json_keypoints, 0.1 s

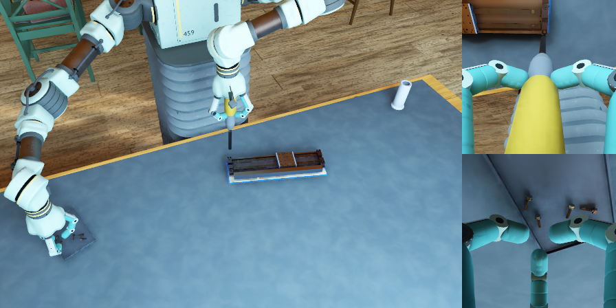R 522 -567 27, 0 0 -100, 57 82 0, 23, tips 0 -19 132, 17 9 132, -18 10 132. L 408 -20 218, 1 4 -100, 27 -96 -4, 25, tips 0 21 131, 17 -10 132, -17 -10 131. Base. Camera 1218 -331 986, -63 24 -73, 36 93 0
{"right": {"points": [521.8, -566.3, 147.4, 509.4, -584.4, 27.4, 534.0, -548.8, 27.3], "thumb": [0.0, -19.4, 132.3], "index": [16.7, 9.4, 132.2], "middle": [-17.6, 10.3, 132.3]}, "left": {"points": [406.5, -24.9, 338.3, 413.7, -41.3, 217.6, 401.8, 1.8, 219.3], "thumb": [0.0, 21.1, 131.5], "index": [17.1, -9.8, 132.1], "middle": [-17.4, -10.4, 131.4]}, "base": [0.0, 0.0, 0.000]}

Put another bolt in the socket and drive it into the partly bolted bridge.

{"right": {"points": [521.9, -566.0, 126.9, 514.7, -576.4, 6.9, 528.6, -556.0, 6.8], "thumb": [0.0, -11.8, 128.3], "index": [7.0, 3.8, 126.1], "middle": [-7.7, 4.1, 126.1]}, "left": {"points": [406.5, -25.0, 339.2, 411.8, -34.4, 218.7, 403.8, -5.3, 219.9], "thumb": [0.0, 7.2, 122.3], "index": [-3.0, 2.2, 114.1], "middle": [-0.5, -0.3, 118.3]}, "base": [0.0, -0.1, 0.000]}
